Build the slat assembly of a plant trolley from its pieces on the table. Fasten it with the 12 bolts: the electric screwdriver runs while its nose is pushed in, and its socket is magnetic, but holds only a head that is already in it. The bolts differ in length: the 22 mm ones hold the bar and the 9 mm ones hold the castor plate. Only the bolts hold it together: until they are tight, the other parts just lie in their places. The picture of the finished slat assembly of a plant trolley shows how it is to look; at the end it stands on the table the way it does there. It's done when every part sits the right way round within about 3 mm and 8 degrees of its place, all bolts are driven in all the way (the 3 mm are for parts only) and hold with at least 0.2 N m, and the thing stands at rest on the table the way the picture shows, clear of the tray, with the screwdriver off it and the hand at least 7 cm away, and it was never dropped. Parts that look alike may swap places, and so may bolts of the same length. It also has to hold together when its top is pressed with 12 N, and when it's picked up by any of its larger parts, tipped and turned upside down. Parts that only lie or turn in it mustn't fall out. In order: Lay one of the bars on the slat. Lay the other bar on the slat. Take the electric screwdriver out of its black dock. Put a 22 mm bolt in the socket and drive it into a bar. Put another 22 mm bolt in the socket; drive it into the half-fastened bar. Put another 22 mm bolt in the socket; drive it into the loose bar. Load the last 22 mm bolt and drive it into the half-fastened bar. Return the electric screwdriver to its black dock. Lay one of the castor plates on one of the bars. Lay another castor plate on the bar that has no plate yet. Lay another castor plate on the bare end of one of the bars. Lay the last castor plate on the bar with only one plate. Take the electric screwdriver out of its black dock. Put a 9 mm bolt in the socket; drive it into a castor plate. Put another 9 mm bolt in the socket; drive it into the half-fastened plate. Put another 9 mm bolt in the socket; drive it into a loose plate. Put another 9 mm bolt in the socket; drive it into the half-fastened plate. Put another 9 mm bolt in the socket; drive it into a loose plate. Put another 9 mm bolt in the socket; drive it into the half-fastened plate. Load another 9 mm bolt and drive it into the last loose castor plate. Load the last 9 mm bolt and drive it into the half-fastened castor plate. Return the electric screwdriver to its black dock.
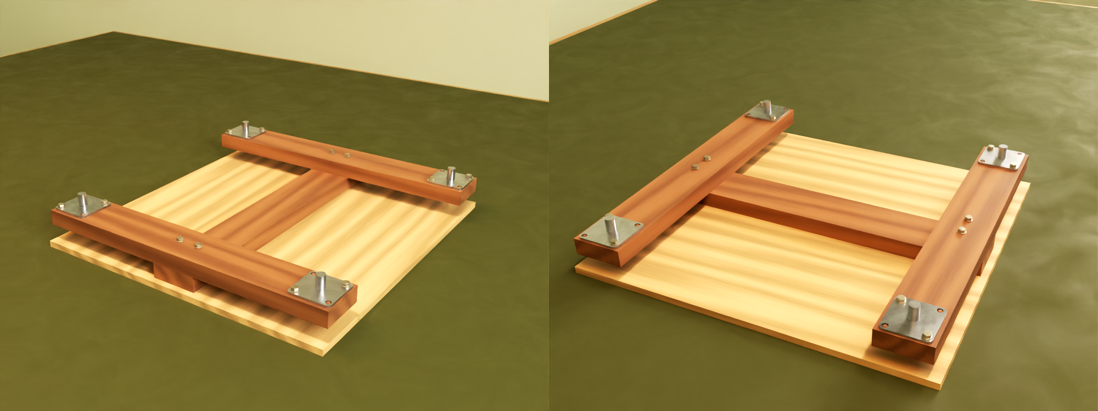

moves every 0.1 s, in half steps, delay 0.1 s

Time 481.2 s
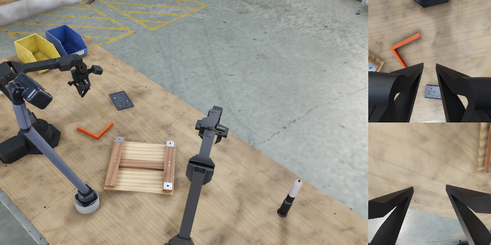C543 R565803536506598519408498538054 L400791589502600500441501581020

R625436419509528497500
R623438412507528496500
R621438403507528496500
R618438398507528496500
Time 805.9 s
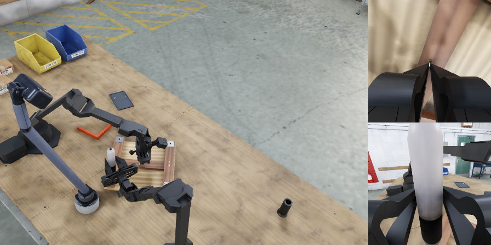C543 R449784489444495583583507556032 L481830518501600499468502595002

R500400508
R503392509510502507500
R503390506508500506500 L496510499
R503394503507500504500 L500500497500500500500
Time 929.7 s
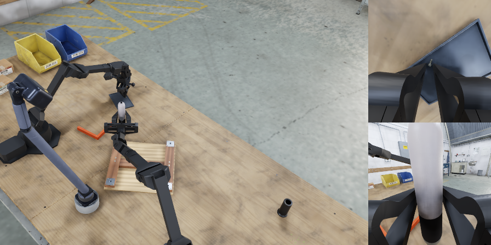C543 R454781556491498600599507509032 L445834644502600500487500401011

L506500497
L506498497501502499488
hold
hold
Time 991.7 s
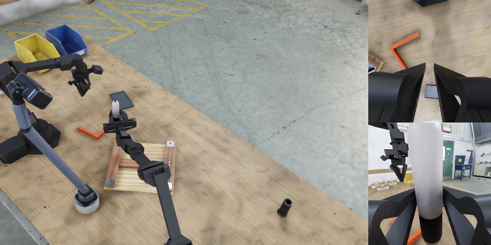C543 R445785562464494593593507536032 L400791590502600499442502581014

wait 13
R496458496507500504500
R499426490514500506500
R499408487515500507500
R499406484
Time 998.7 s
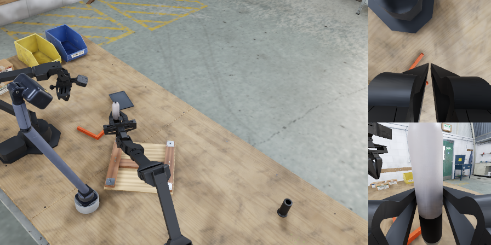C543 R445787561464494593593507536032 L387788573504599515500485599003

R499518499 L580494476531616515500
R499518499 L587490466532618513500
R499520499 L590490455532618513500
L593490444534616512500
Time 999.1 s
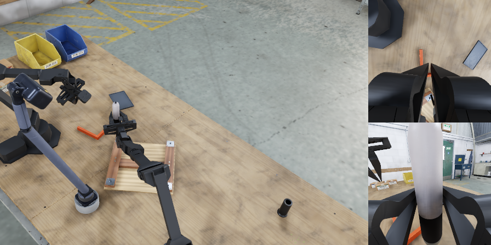C543 R445787561464494593593507536032 L398789569507597525556475579003

L592488431534616512500
L591486421535616511500
R497520497 L585486410535616511500
L581486400537616509500
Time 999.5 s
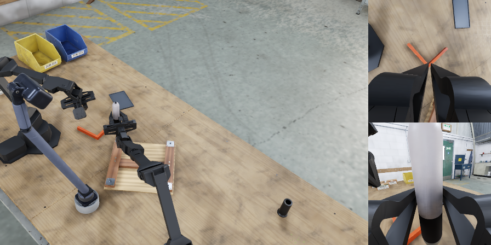C543 R445787561464494593593507536032 L411789558517592535594474523003

R497520497 L574486387538616508500
L567486377539614506500
L561492367538608505500
L555500361535598505500
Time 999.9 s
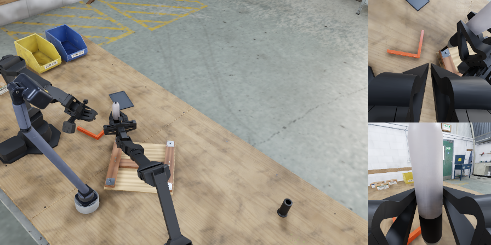C543 R445787561465494593593507536032 L421789541534586537588484456003

R497520497 L556512362530584505500
L561524367524568505500
R499520499 L566538375518552505500
L570554383515538505500
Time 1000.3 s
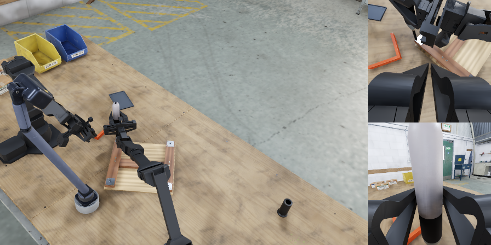C543 R445787561465494593593507536032 L430795518546582533557501418003

L570566394511530506500
R499520499 L565572406510526504500
R497520497 L561574430506520503500
L559574454503512500500
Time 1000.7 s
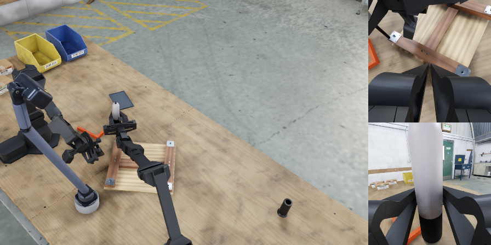C543 R445787561465494593593507536032 L439807505547582532546509411003

R497520497 L553570480500508500500
L547566502500502500500
L539552515
R497520497 L532538516
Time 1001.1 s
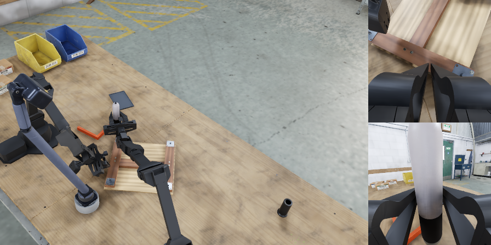C543 R445787561465494593593507536032 L445820502546583532541512410003

L522524512500500497500
L514518509
R497520497 L508512506500500500500
R497522497 L504508504
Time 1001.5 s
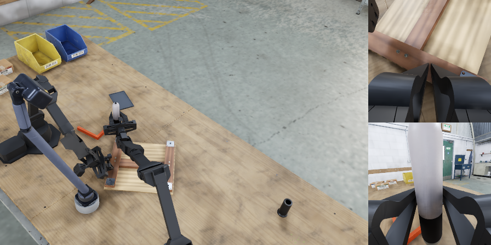C543 R445788561465494593593507536032 L448825503546583532541512410003

L501508504
L503508506500498503500
hold
hold
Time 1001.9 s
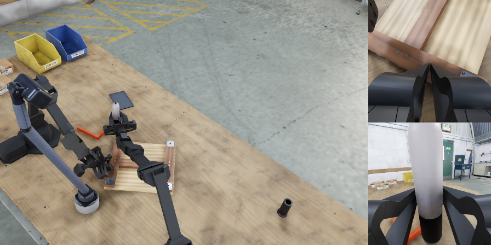C543 R445788561465494593593507536032 L448825503546583532541512410003

hold
hold
hold
R499522499
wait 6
R499498499499498501500
R499464496503498503500
R499440496507500504500
R500424494511500506500
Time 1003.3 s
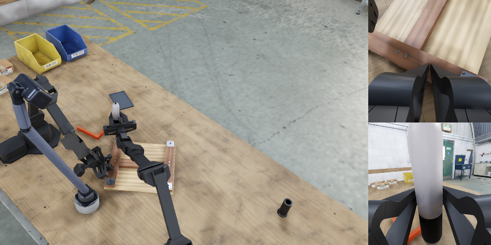C543 R445787561464494593593507536032 L448825503546583532541512410002

R499434496
R497446497510500504500
R497472497506500503500
R499504499500500500500
R497522500496498499500
R497534500494498497500
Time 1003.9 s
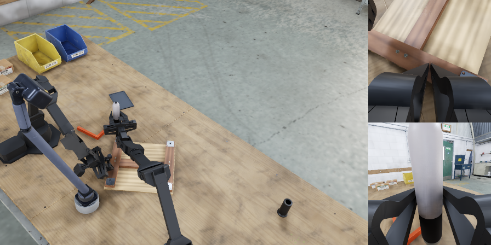C543 R445787561465494593593507536032 L448825503546583532541512410002

R499534499
R499532499493500498500
hold
hold
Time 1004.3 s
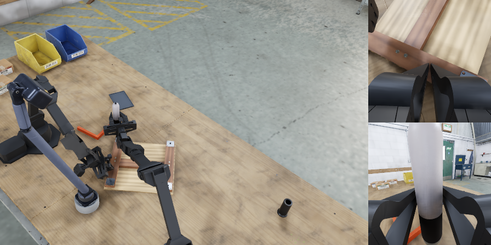C543 R445788561464494593593507536032 L448825503546583532541512410002

hold
hold
hold
hold
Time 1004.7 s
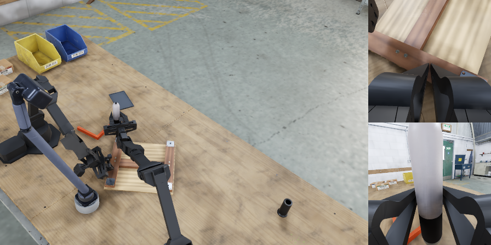C543 R445788561464494593593507536032 L448825503546583532541512410002

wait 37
R499528499
R497520497496498499500 L500508506
R499496496500498500500
R500448494508500503500
R503410494515500507500
R503390494518500510500
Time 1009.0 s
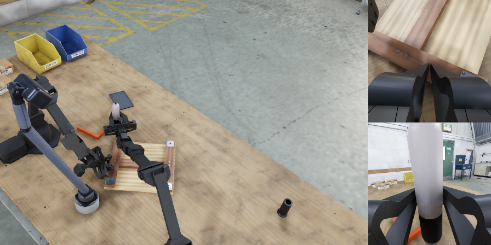C543 R445787561464494593593507536032 L448825503546583532541512410002

R502380493521500510500 L499510504
R502370493522500512500
R500360492524500513500
R500352492527500513500
R500344492
R499338493
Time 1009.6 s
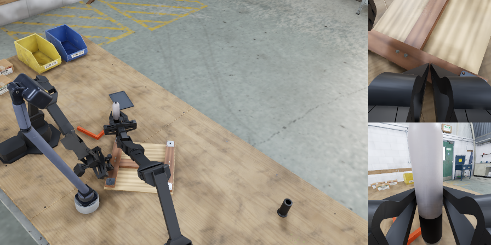C543 R445787561464493593593507536032 L448825503546583532541512410002

R502332493
R503342492
R506360492 L499506504
R510360490515502507500 L499500501500498500500
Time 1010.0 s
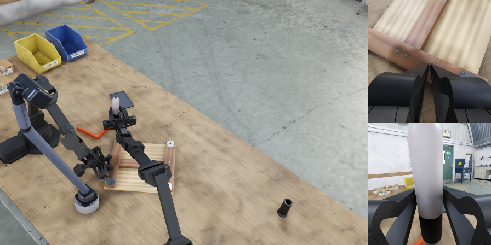C543 R445778562464489593593508537032 L448825503546583532541512410002

R513356490514502506500 L500490497499498499500
R514352486513502507500 L500474489497500497500
R513358482513500507500 L499456479494502494500
R513376476511500506500 L492438472
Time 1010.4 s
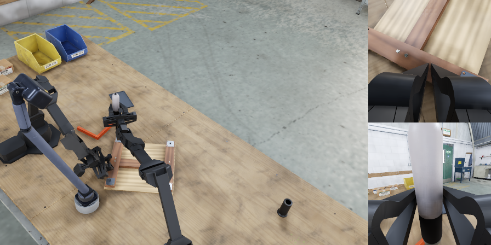C543 R445773561464492593593507536032 L448825503545583533541513410003

R513390471510500504500 L489422466
R515402466511500506500 L484418466
R515408464 L484424471
R516408462 L486434474493502493500
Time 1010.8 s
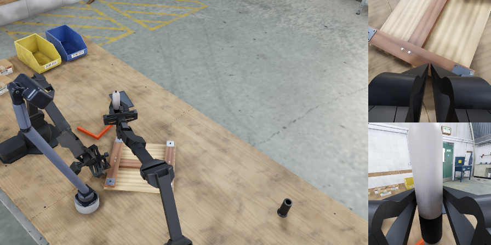C543 R446769559464494593593508536032 L444818500546583532541513410003

R518404461 L493446479
R516402459 L500456483
R518404458 L504466487
R518406455 L507474493496502496500
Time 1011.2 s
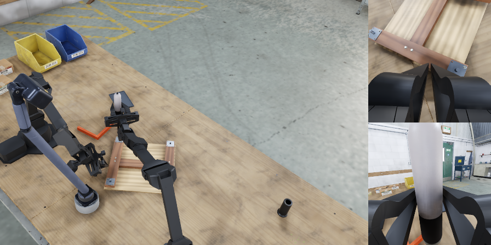C543 R448768555464494593593508536032 L442815499546583532541512409003

R521408452 L507478496496500496500
R521408449
R522410445
R527410438
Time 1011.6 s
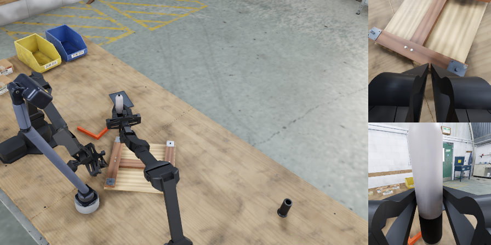C543 R452766550464494593593508536032 L442815499546583532540512409003

R530408430
R533406419
R539406407513500507500
R546406395
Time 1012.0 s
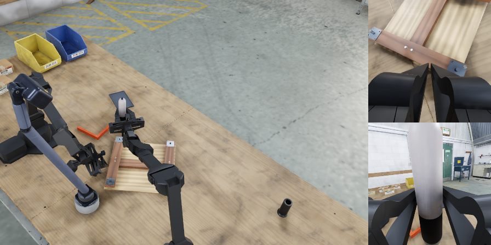C543 R456763540464494593593508536032 L442815499546583532540512409003

R550408391
R547412396513500504500
R540420409
R528430428
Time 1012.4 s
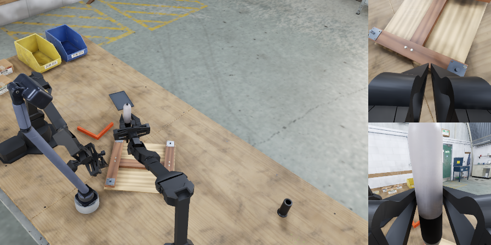C543 R463758527465493593593508536032 L442815499546583532540512409003

R519438448
R512444466
hold
hold
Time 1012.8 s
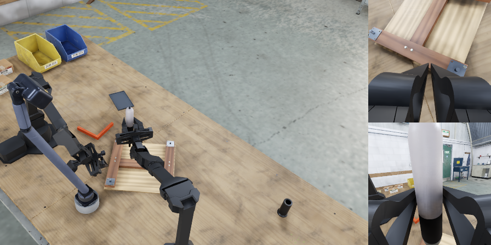C543 R466757521464494593593507536032 L442815499546583532540512409003

hold
R503446486
hold
hold
hold
hold
hold
hold
hold
hold
hold
hold
hold
hold
hold
hold
hold
hold
hold
hold
hold
L507480496
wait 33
R504448490
R513450499513502504500 L507476507494494494500
R525452512513508504500 L509474521492484494500
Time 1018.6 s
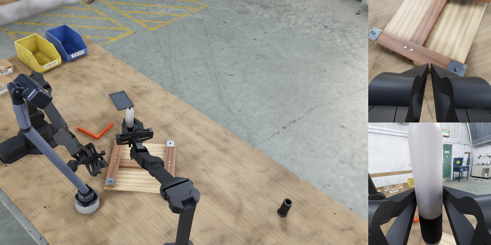C543 R466757520464494593593507536032 L443815499546583532541512409003

R550452526511514506500 L513468546486470494500
R577452540511522506500 L516462571482454493500
R609452547513528504500 L515458599476436490500
R635454551513532504500 L512458622472422488500
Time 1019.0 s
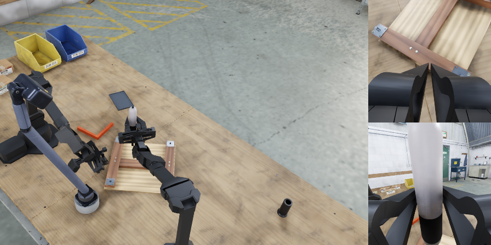C543 R472756524471493595595507530032 L444814505541584534555506417003

R650454547513536504500 L507458637471412487500
R655456543511538503500 L500456644469406485500
R654456535513538502500 L492456644469402485500
R649460531513538502500 L482454643471400484500
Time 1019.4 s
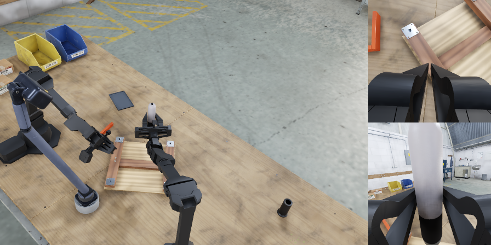C543 R495756531489492599599507512032 L445810527528588538588492453003

R652460526513538502500 L470454639469396482500
R654460521513538502500 L456456636471394481500
R658458514513538502500 L447458632472392480500
R661458509511538500500 L440462628473390481500
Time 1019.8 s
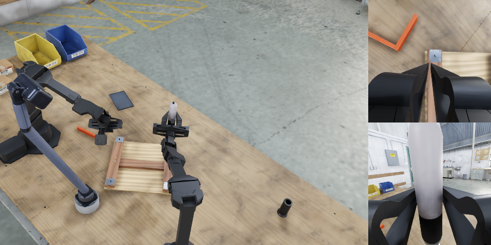C543 R518757535509492599599508492032 L440805549513592536598482512003

R663458502511538500500 L434462622473388481500
R661460495511538500500 L430462615475386480500
R659460486511538497500 L423462605475384480500
R657458479511538497500 L418462593478384480500
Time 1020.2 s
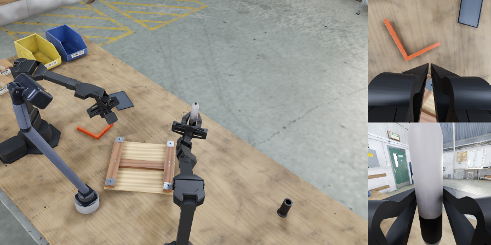C543 R543757536529492595596508472032 L430801569501596527569480570003

R655456473511538497500 L412462582478384480500
R656456469511538497500 L411462572479386481500
R655458459511540497500 L411462561479386481500
R654460449510540496500 L411464552479388481500
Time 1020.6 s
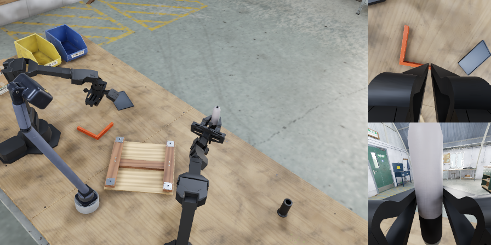C543 R567758532547492588588508453032 L416797582496599514510486599003

R650460442510538496500 L419468539482398481500
R645458438510538496500 L430470528485412484500
R641458433509538495500 L450476517489434488500
R639460428509538495500 L467480509492454491500
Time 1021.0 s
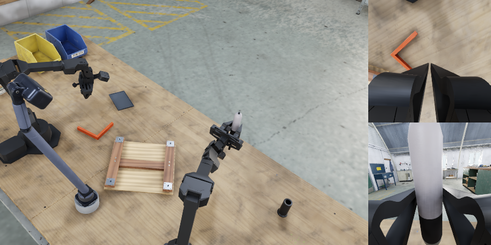C543 R588758524562492578578508438032 L404793588499600503459497591003

R634462420507538496500 L482484504496474493500
R630462413507538496500
R626464406507538496500 L497490500
R622464399509538495500 L503492500
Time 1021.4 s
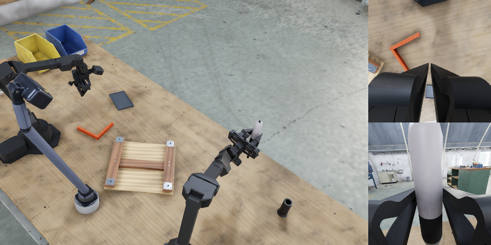C543 R609759513576493564564507424032 L400792590502600499442501581003

R617464393507538493500
R612462389506538494500 L503492500503500497500
R607462383504538493500
R601464377506538494500
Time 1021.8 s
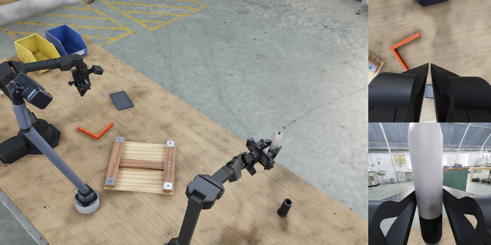C543 R628760497588494548548507413032 L400792590502600499441502581003

R594466376504538493500
R586468379504536493500
R571482392503532494500
R557494412503526494500
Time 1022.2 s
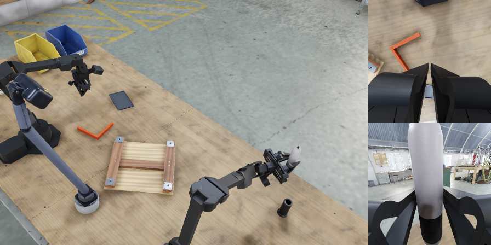C543 R644761476596495527527507404032 L400792590502600499441501581003

R538506438501518496500
R521514461
R510514479503506494500
R504508490
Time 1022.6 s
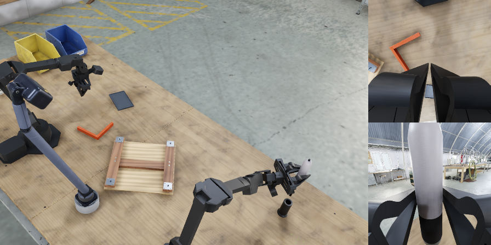C543 R651766466598496518518507402032 L400792590502600499441501581003

R501500496
R501490496
R500484497
hold
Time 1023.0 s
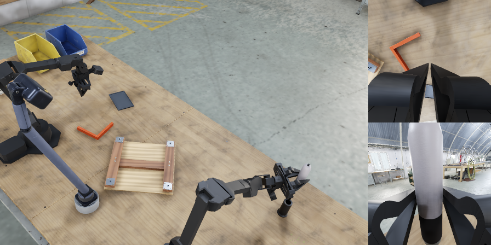C543 R651771466599496517517507402032 L400792590502600499442501581003

hold
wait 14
R500472497
R500476497
R499482496
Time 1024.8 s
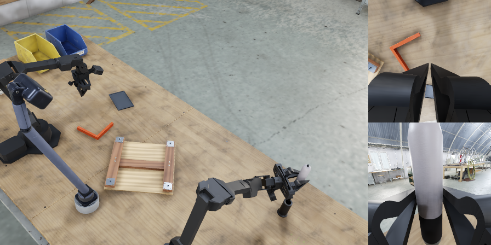C543 R651771466599496517517507402032 L400792590502600499442501581003

R499490496
R500500497503500492500
R500508500
R500518500
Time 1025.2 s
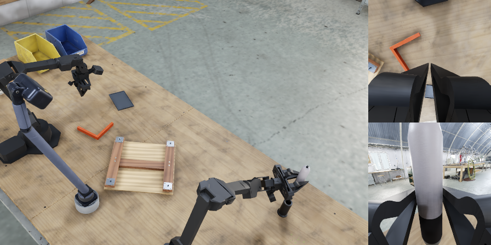C543 R651773466599496517517507402032 L400792590502600499442501581003

R501522499
R500526497
R500526497
R500524497
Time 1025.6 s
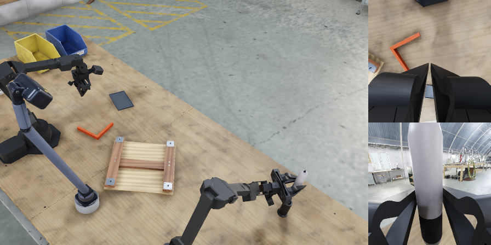C543 R651781466598496517517507402032 L400792590502600499442501581003

R501518499
R501512499
R504508499
R503504497
